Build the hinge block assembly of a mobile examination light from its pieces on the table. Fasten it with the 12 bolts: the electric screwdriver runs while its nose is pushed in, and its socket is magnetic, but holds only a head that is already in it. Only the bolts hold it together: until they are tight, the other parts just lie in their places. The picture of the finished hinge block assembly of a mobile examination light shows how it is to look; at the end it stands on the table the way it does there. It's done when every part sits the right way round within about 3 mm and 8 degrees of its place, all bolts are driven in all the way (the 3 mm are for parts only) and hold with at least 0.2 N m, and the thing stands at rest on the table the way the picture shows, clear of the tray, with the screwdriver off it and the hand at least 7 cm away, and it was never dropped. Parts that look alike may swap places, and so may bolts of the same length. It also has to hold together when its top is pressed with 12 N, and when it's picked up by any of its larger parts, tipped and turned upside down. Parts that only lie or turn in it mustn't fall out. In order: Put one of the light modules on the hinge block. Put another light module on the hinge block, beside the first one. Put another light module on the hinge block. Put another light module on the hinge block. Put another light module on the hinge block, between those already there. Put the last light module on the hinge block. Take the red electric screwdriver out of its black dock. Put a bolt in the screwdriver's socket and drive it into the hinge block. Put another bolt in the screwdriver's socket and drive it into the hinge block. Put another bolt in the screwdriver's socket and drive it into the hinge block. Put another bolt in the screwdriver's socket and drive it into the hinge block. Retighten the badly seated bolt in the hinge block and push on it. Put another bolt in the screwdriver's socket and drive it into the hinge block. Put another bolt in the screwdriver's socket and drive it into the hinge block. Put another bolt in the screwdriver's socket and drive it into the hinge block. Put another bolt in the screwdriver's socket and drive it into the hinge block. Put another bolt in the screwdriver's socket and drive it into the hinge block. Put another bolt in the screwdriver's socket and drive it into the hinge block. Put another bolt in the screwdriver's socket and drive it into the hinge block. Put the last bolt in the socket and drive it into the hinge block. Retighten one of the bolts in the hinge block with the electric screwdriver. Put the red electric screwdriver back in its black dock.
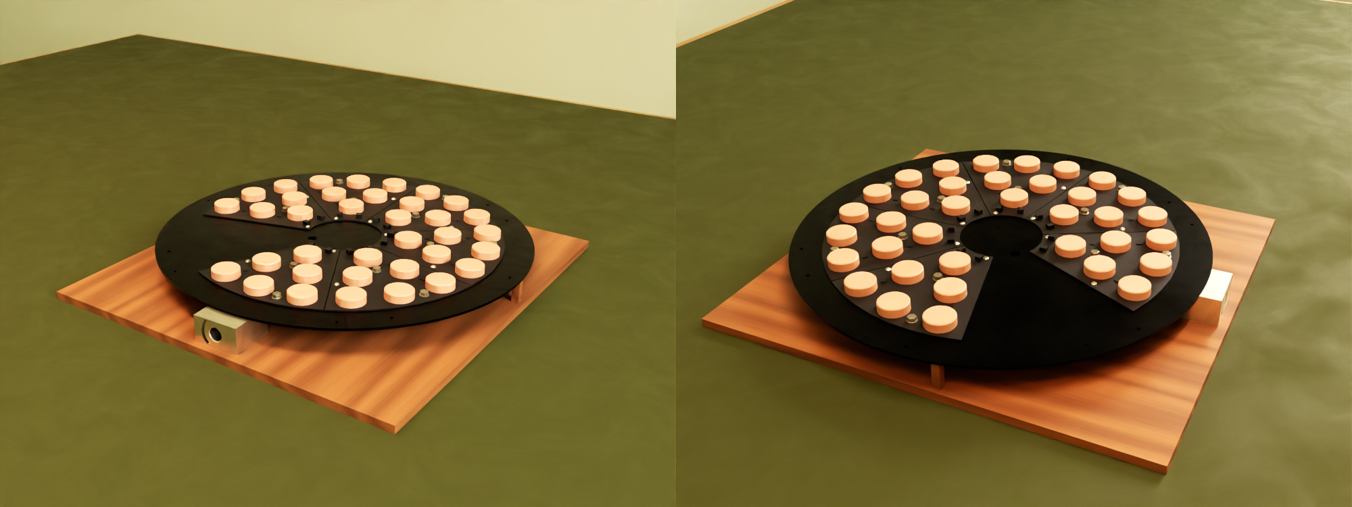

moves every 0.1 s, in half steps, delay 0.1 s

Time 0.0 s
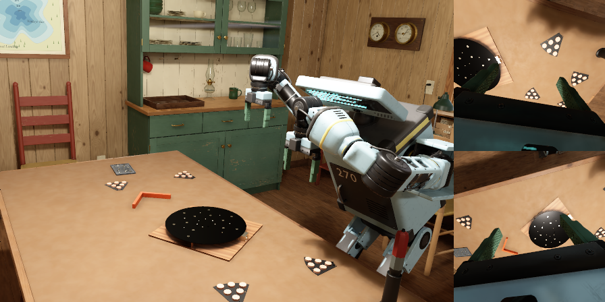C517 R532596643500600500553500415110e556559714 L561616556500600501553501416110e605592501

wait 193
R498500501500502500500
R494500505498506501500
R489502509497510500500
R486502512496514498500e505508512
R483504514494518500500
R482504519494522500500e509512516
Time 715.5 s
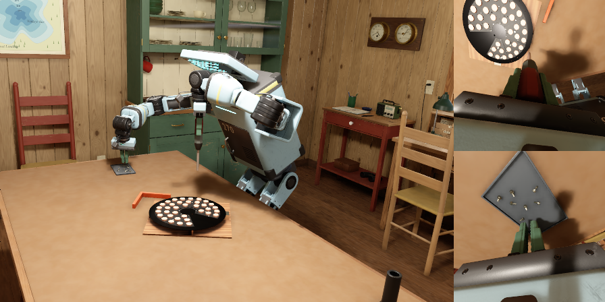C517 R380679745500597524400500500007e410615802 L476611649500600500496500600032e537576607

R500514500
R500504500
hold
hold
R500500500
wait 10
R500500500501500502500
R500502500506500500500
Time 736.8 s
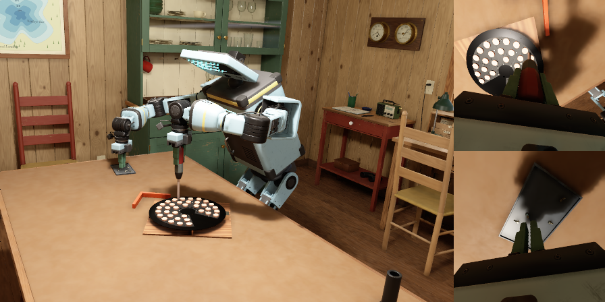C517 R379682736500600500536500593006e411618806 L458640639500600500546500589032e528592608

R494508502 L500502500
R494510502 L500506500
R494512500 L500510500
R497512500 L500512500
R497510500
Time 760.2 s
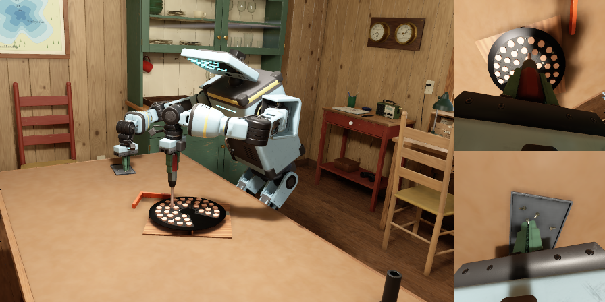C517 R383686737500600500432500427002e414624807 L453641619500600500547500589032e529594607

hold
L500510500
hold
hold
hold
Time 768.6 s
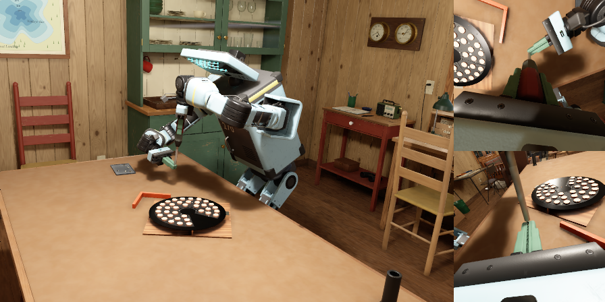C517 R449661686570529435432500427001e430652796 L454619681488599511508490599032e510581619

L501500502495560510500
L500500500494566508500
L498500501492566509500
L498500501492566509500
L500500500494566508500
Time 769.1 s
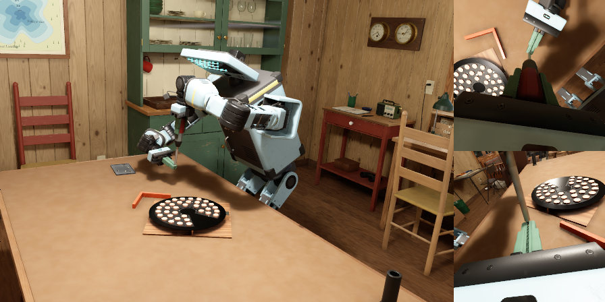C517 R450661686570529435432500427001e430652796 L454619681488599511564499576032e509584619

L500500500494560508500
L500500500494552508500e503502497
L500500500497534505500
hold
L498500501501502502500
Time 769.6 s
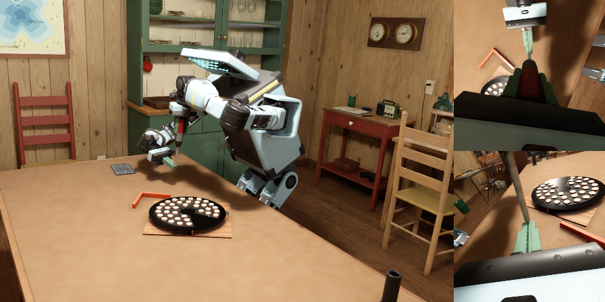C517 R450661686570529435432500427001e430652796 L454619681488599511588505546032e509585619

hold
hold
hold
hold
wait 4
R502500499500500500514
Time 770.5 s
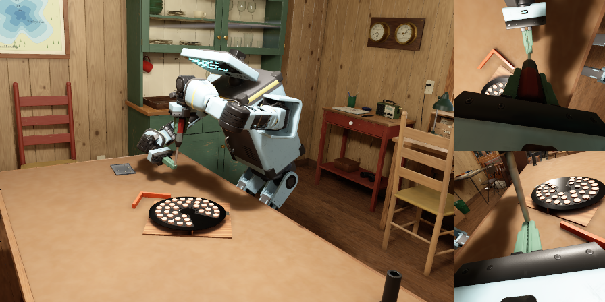C517 R450661686570529435432500427001e430652796 L454619681488599511588505546032e509585619

R502500499500500500508
hold
L502498499
hold
L502492499
L502486499
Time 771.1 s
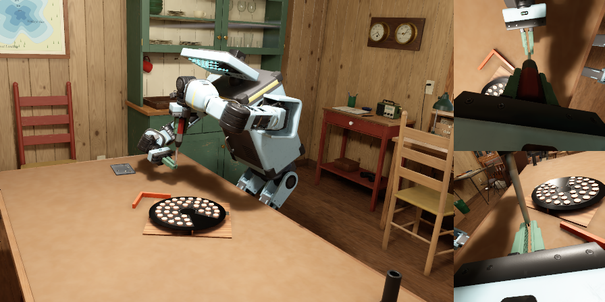C517 R450661685570529435432500427007e430652796 L454619681488598512588506546032e509586619

L502480499
R497502503 L504478499
R489504509507502502500 L504480499
R478506517515502505500 L502486496
R458508531525504510500 L498496489499498498500
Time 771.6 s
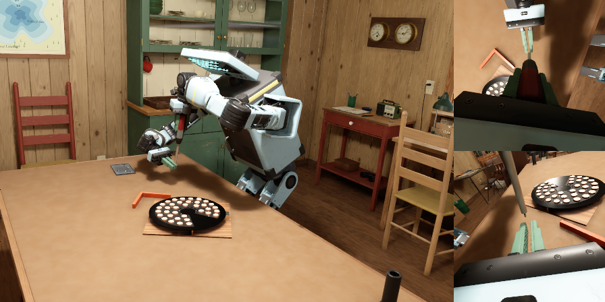C517 R448661687569532435431502427007e428650797 L455615681488598512588506546032e510583619

R440512544536508514500 L495504476499492498500
R425516554544512517500 L490510455499486496500
R417518560548514519500 L486514435499482496500
R412518563551518522500 L483516419498478494500
R411516565549520523500 L482518409498474491500
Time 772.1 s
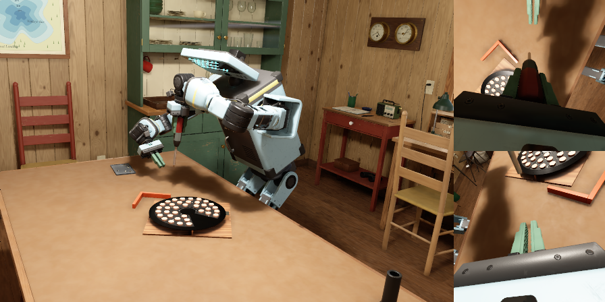C517 R429666701556564447423517439007e419635804 L452617669490599509583503556032e514585615

R409516566548520525500 L480520404498474491500
R409516566546522526500 L480522404496474493500
R409514566545524527500 L481520405495472494500
R410512568543526528500 L481520405495472494500
R410512568540526531500 L481520405495472494500
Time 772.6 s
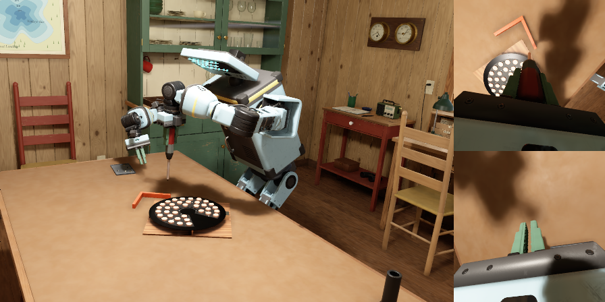C517 R404670719528592473408518466007e414623807 L446624643496600505566499576032e518588613

R416516562538524531500 L481524411496474495500
R428524552529522528500 L484528424496478495500
R445532540523516523500 L487532437496482495500
R466540525515510514500 L491530460496488498500
R484540512507504508500 L494528478497494500500e498504501
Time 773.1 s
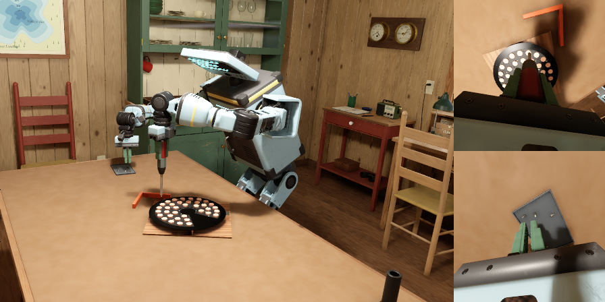C517 R385676734502600498401502489007e413621806 L442632621500600501548499588032e517591613

R495530504 L496520493
R500516500 L499512498
R503512500
hold
hold
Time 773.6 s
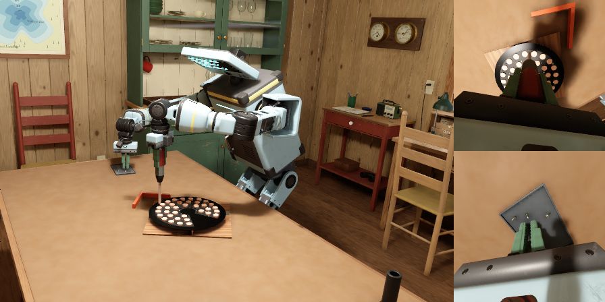C517 R384682735500600500400500490007e414622806 L441637620500600500547500588032e517592613

hold
hold
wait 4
L501500502
L501502502
L500506500
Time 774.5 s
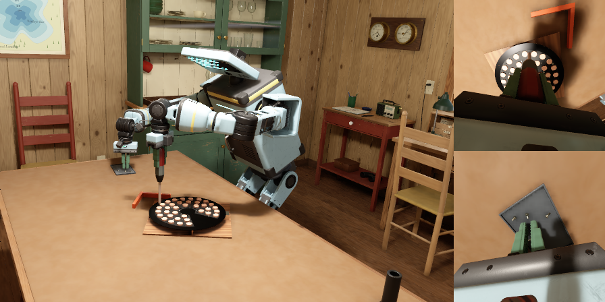C517 R384682735500600500401500490007e414622806 L441637620500600500547500588032e517592613

L500506500
L500506500
L500506500
L500506500
L501506502
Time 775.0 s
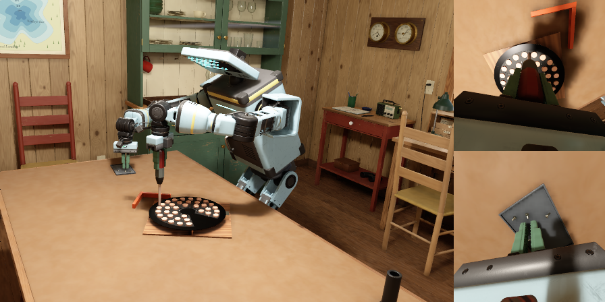C517 R384682735500600500401500490007e414622806 L441639620500600500547500588032e517593613

L501504502
L500498500
hold
hold
hold
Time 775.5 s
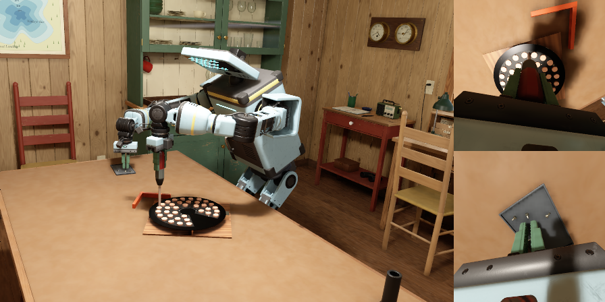C517 R384682735500600500401500490007e414622806 L441640620500600500547500588032e517593613

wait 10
R502502499
R502506496 L500502500
R500510494 L500504500
R500512494500498500500 L500510500
R500512494 L500512500
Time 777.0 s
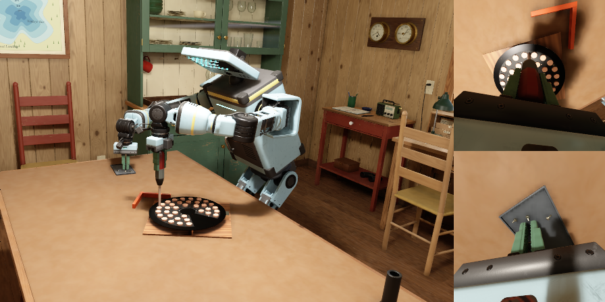C517 R384684734500600500401500489007e414622805 L441640620500600500547500588032e517594613

R500510497 L500510500
R499508498 L500510500
R499506498 L500510500
R500504500 L500510500
R500502500
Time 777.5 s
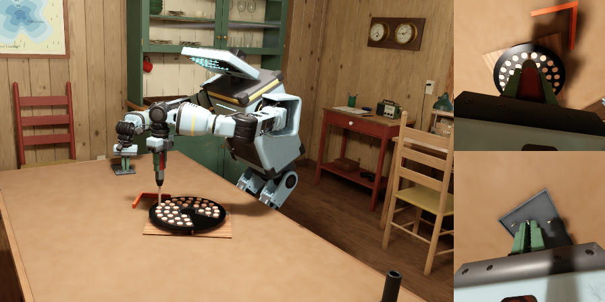C517 R384686733500600500401500489007e414623804 L441641620500600500547500588032e517594613

L500510500
R500502500500500500503
R500502500500500500503
R500502500500500500496
hold
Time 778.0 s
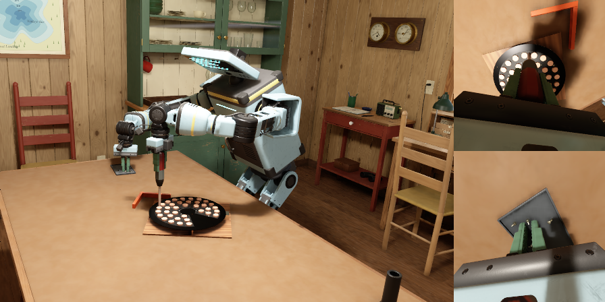C517 R384686733500600500401500489003e414623804 L441641620500600500547500588032e517594613

hold
hold
hold
L500510500
R497502500500500500495
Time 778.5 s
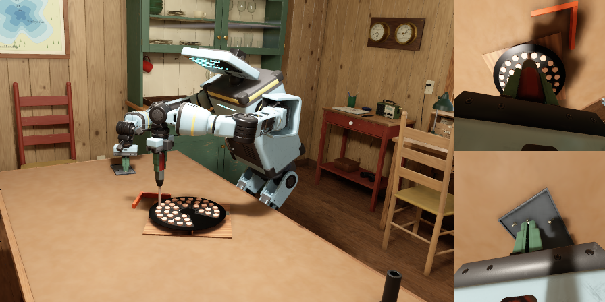C517 R384686733500600500401500489003e414623804 L441641620500600500547500588032e517594613

hold
hold
hold
hold
hold
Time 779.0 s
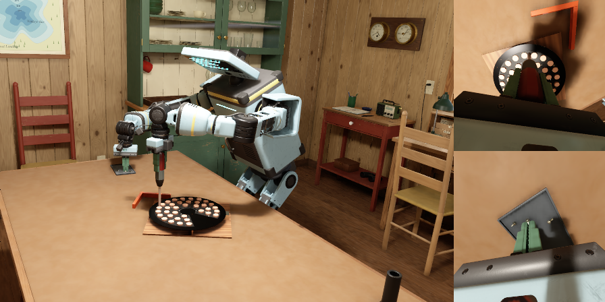C517 R384686734500600500401500489002e414623804 L441641620500600500547500588032e517594613

hold
L499510498
R500498500
R500490500 L500510500
R499478498
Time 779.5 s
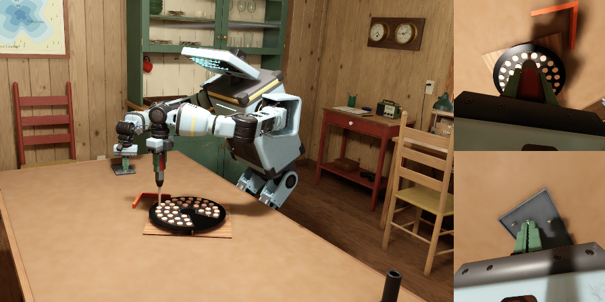C517 R384685734500600500401500489002e414623804 L441641620500600500547500588032e517594613

R500474497
R500476497 L500510500
R500486500
hold
hold
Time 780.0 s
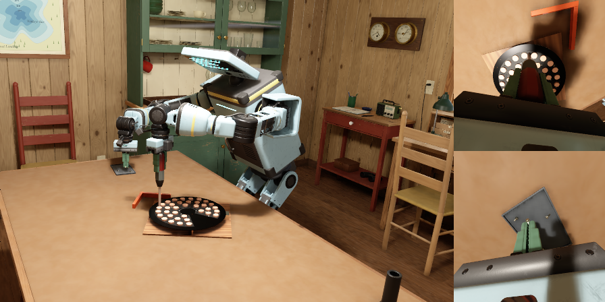C517 R384680734500600500401500489002e413621805 L441641620500600500547500588032e517594613

L500510500
hold
hold
hold
hold
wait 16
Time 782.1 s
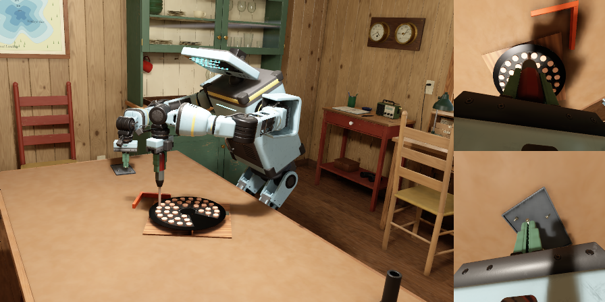C517 R384680734500600500401500489002e413621805 L441641620500600500547500588032e517594613

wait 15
R499500498
R500490497 L500508500
R503478497499498498500 L500504500
R516470488493494492500 L500498500
R534466475488490486500 L500492500
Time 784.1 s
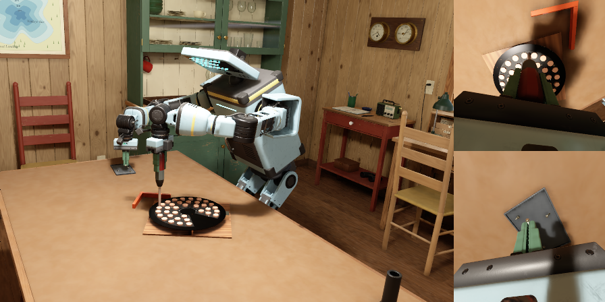C517 R386676732502600497401502487002e413620805 L441641620500600500547500588032e517594613

R557468458479484479500 L500484500
R577476446469478471500 L501472502
R591482440461474468500 L502458511501496502500
R595484436457474469500 L504454523501494502500
R595484433455474470500 L510452545503490503500
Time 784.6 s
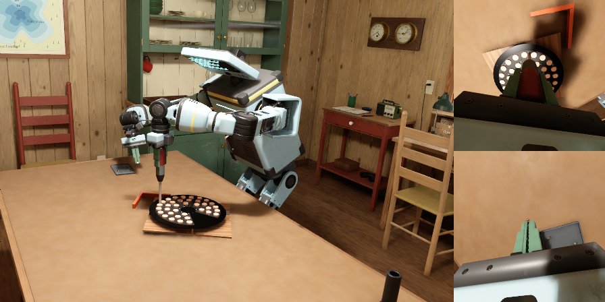C517 R406669717529591472409518464002e415625806 L442633622499600501545500590032e517591613

R594484431452474470500 L517454562504484505500
R594484431451476471500 L522456579505480503500
R595482433449478472500 L523460594507478505500
R597480434446482475500 L523460599507476505500
R592482435446484478500 L525460598508476503500
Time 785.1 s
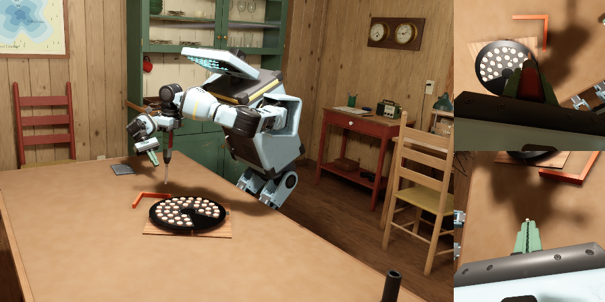C517 R432664698559560445425515436002e421639802 L447622644495600504527497596032e519587612

R583484443452486481500 L525460598508476503500
R571486451457490482500 L525462595508476503500e488474511
R552488465467494486500 L523462594508476503500
R531492478479498492500 L522468592508476503500
R516496488 L516480579507480502500
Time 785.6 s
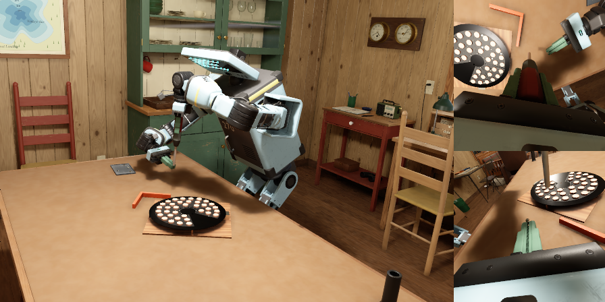C517 R449661686570529435432500427002e431652796 L454612670489599510504491599032e515581616

R505500496497500500500 L510494563507486502500
L503510540504492502500
L500522521501496502500
L499522508
L498514504
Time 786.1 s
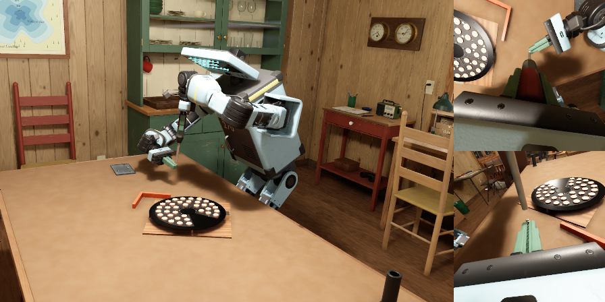C517 R450661686570528434432499427002e431653796 L456615680487599511497488599032e511582618

R501500502 L498506501
hold
hold
L500498500
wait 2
L500500500
L500502503
L500504503
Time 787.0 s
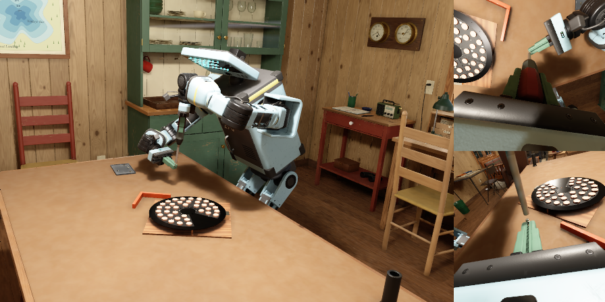C517 R450661686570528434432499427002e431653796 L455617680487599511497488599032e511583618

L500504503
L498504501
L498504501
L500504500
L500504500
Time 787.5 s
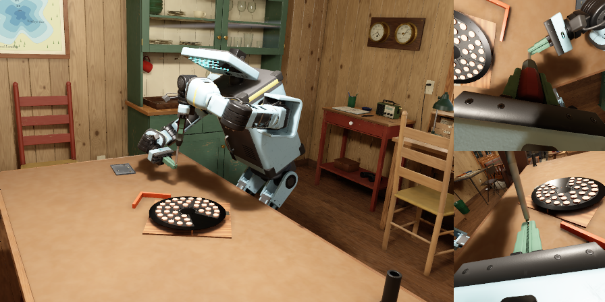C517 R450661686570528434432499427002e431653796 L455618681487599511497488599032e510583618

L500498500
hold
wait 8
L500500500
L498500501
L497500503
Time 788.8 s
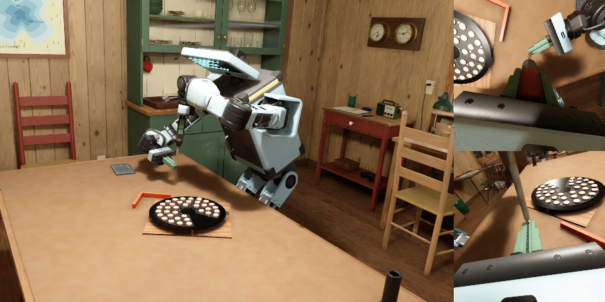C517 R450661686570529434432499427002e431653796 L455618681488599512497488599032e510584618

L495500504498502501500
L495500504498510501500
L497500503498522504500
L498500501497546508500
L500500500494564511500
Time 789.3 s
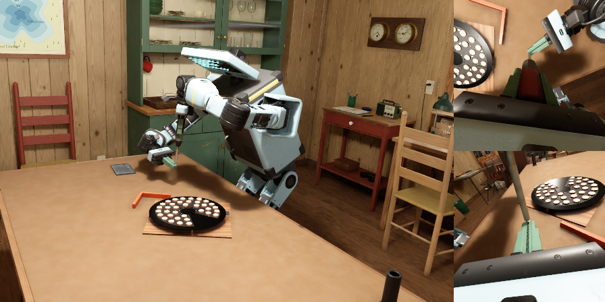C517 R450661686570529434431500427002e431653796 L454619682488599511516491598032e509584619

L500502500492572509500
L498502501492574509500
L500502503492572509500
L501502502492570509500
L501502502492564509500
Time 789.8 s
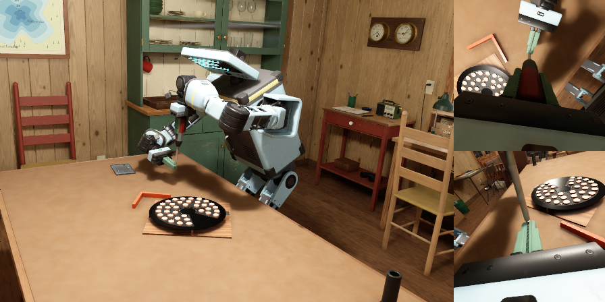C517 R450661686570529434432500427002e431653796 L454619682488599511575502566032e508587619

L500502500495550507500
L498500501498526504500
L498500501500508503500
Le503496497
hold
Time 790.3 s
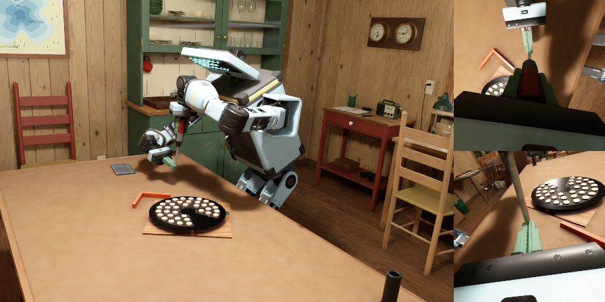C517 R450661686570529434432499427001e431653796 L454619682488599511589506546032e508587619

hold
hold
hold
L500496500
L500490500503498500500
L502488499504480499500
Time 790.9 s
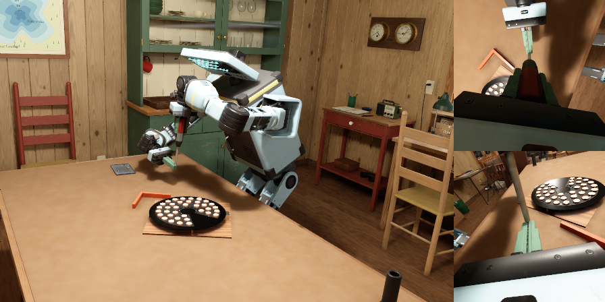C517 R450660686570528434432499427001e431653796 L454619682488599511588506546032e508587619

L502488499507458496500
L502488499510434494500
L502494499511418491500
L503496497509414489500
L503496497512412489500
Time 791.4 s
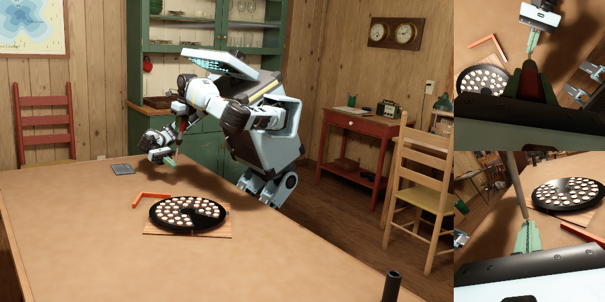C517 R450661686570528434432499427002e431653796 L455617681487598512551496586032e510585619

L502496499511422491500e509484498
Re503496500 L502498499509436492500
L500498500505462496500e504492499
Re498508501
Le501490502
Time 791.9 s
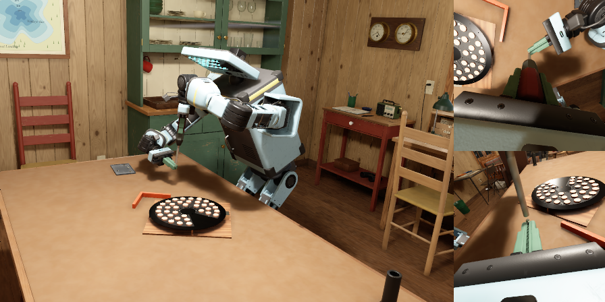C517 R450660686570528434432499427002e432652796 L455616681487598512497488599032e511583618

Re497508500
Le503490500
Re498508501
L500492500
hold
